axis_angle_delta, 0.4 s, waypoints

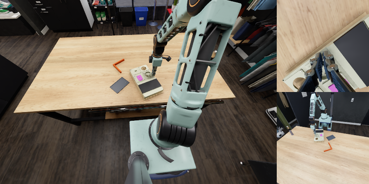R 493 -44 838, 0 0 -100, -100 7 0, 5. Base. Camera -13 129 1427, 50 -5 -87, -9 -100 0

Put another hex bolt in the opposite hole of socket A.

position: 0.2 -0.1 0.1; gripper: 0.0
